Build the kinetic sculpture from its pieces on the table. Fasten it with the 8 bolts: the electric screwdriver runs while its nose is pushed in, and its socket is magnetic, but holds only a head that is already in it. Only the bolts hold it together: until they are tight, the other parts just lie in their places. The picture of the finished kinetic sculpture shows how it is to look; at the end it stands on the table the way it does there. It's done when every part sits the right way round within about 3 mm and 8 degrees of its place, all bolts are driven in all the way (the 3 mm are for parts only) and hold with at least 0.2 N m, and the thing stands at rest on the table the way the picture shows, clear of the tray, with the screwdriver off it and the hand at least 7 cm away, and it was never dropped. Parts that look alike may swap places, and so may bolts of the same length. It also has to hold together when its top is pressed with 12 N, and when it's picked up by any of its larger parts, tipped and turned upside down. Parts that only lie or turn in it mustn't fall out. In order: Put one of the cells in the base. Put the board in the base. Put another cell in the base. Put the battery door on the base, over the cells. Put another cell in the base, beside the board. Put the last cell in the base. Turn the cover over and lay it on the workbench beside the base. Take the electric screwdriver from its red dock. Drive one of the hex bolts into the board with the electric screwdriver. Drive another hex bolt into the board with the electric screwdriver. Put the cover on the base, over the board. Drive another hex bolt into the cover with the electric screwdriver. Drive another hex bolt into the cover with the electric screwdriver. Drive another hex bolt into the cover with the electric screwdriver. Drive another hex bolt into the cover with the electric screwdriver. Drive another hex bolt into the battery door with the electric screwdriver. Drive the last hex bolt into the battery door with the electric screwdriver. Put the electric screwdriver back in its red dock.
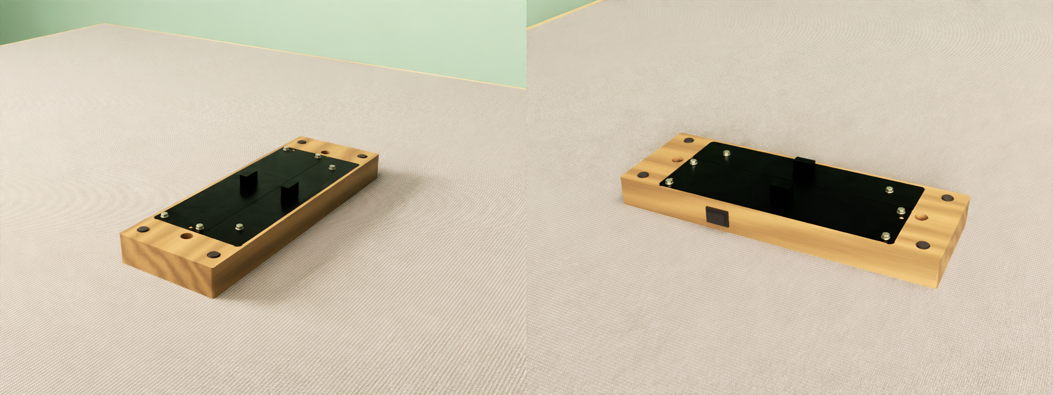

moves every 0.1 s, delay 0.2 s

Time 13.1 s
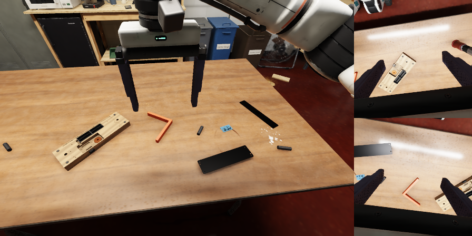C545 R493566320501600500401501488128e562525305 L385551294500600500401500489128e377495220 E494545

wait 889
E501500
E514501
E541503
E575505
E604507
E619508
E615507
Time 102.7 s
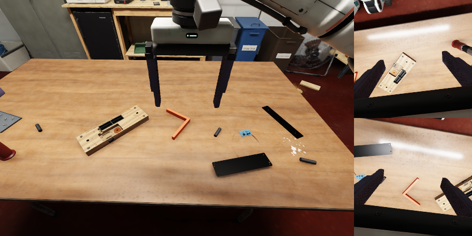C546 R517566319501600500401501514128e580524287 L406551321500600500401500515128e379495252 E508546

E592506
E557504
hold
hold
hold
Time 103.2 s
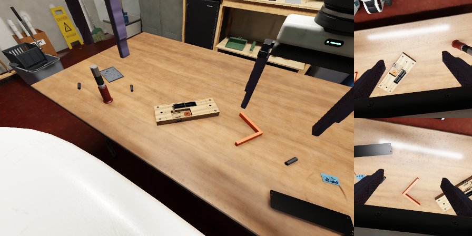C548 R555565302501600500417501556128e598523246 L456550353500600500418500557128e402494302 E534548

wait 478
L500500501
L501501502501502499500
L502502504503503499500
L503503506505505499500e498498496
L505504508506506498500
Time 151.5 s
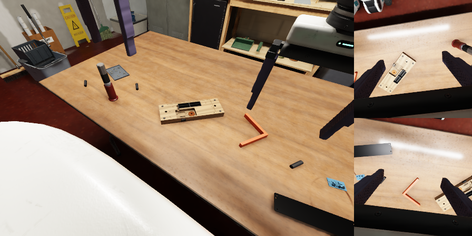C548 R556565302500600500418501557128e598523245 L458551354501600501419500559128e402494303 E535548

L506505510506508498500e498498495
L506505512508510498500e498497494
L507504513510511497500e496498493
L509504514511513497500e494499493
L510504515512515497500e494499493
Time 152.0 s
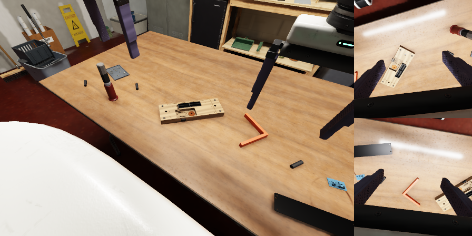C548 R556565302500600500418501557128e598523245 L461553359505599514429494570128e401493300 E535548

L512504516513516497500e494499492
L514503515514518498500e493500491
L515501514516520498500e492500490
L517500512517521498500e491501489
L519498510519523498500e491501488
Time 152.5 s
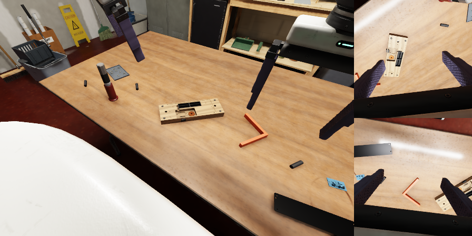C548 R556565302500600500418501557128e598523245 L467555368517593533452478585128e398493296 E535548

L522496507520524498500e490501487
L525493503521525498500e490502487
L526491499522526498500e490503487
L527486498524525497500e489505487
L526476499527523495500e488507488
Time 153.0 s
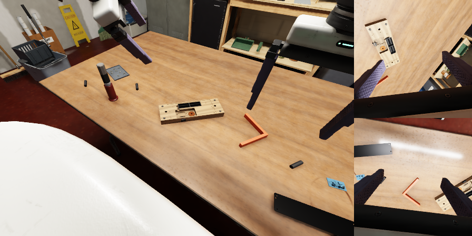C548 R556565302500600500418501557128e598523245 L479553371540575552491447584128e393493289 E535548

L523464504529519492500
L518451509529514488500e486514491
L512444511527511486500e488515494
L507443509523510485500e489516496
L504447503521510486500
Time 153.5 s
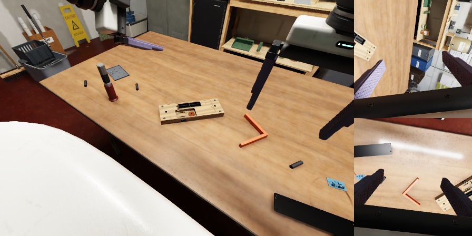C548 R556565302500600500418501557128e598523245 L491534374568536563505411546128e386499284 E535548

L502453495520511488500e489519500
L503460485518514490500e490519501
L504469476517517493500e490524502
L505479469517519495500e490528505
L505488463516521497500e491529507
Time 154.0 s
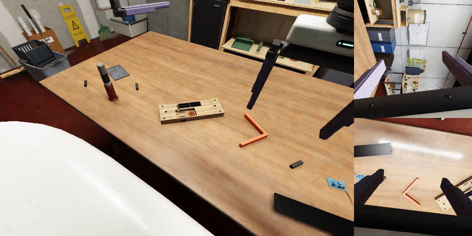C548 R556565302500600500418501557128e598524245 L493509370586497551490401511128e380509284 E535548

L506498458516523500500e494530509
L507510455515523504500e497530511
L508521455514523507500e499528514
L507530456513523510500e501525516
L505540460512522513500e504523517
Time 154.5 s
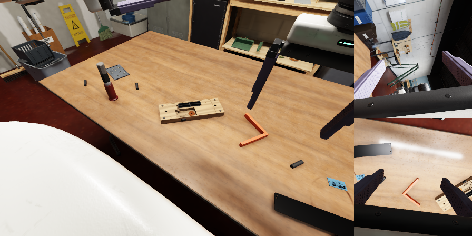C548 R556565302500600500418501557128e598523245 L496506349599487510489402486128e377524289 E535548

L502547465511521517500e507520518
L499552471511519520500e508518519
L495554478511517522500
L491555485510515523500
L487556492509512525500
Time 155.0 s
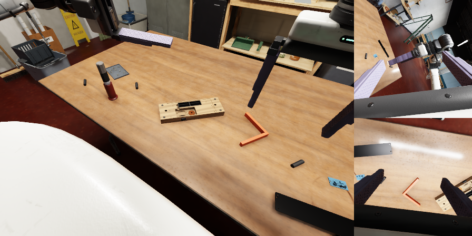C548 R556564302501600500418501557128e597522245 L497529329594518473508406466128e381533298 E535548

L483553500510509526500
L480548507510507526500e513506518
L477543512510505526500e513502517
L474537516510503526500e512498515
L473530520510500525500e512497513
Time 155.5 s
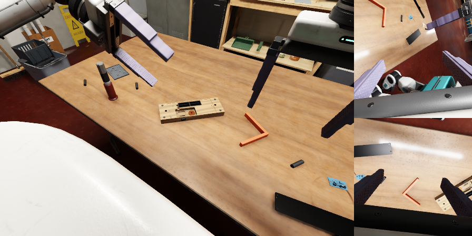C548 R556565302501600500418501557128e598523245 L489559328569563464540426446128e387537307 E535548

Re499503500 L472524523510499523500e511496512
L472518524510498522500
L469512527511496523500e511492511
L472506524509495520500
L475504520508496517500e508492506
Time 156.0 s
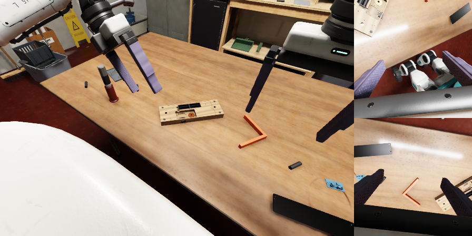C548 R556567302500600500418501557128e598525245 L474575340535591479566460437128e393537314 E535548

Re498504499 L478501519508496515500
L481498517507495512500e506493504
Re497502499 L484497514506496510500
L487495511505497508500e503490501
Re498503499 L490498508503497507500
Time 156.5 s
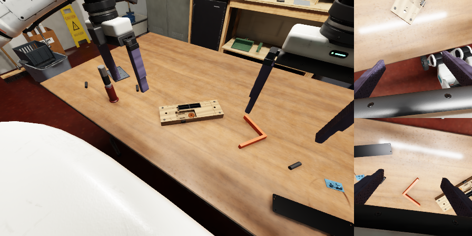C548 R556569302500600500418501557128e598527245 L462577350509599494579489440128e396537317 E535548

L494496506503498504500e502493500
L496500502
hold
L499501499500500501500
hold
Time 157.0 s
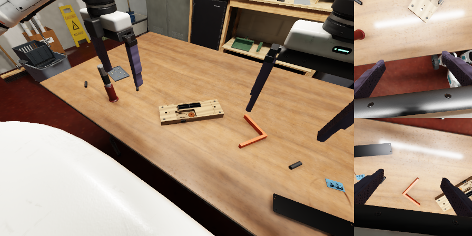C548 R556567302500600500418501557128e598525245 L458574354501600500582499442128e397533317 E535548

L501500500500500500500
hold
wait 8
E499500
E484500
E458501
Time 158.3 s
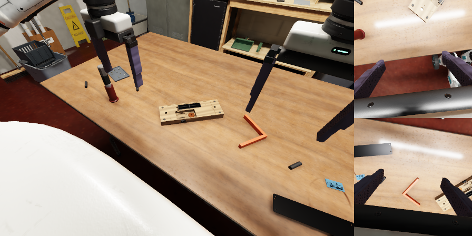C548 R556567302500600500418501557128e598525245 L458574354500600500582500442128e397533317 E535548

E424502
E393503
E370504
E358504
E357504
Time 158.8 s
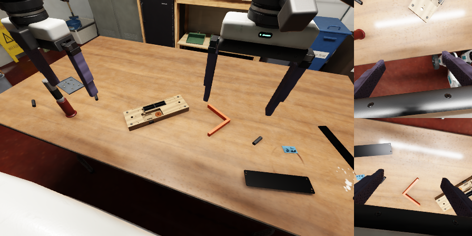C549 R521567318501600500402501519128e583525283 L411574326500600500598500480128e370532269 E511549

E369504
E393504
E426503
hold
hold
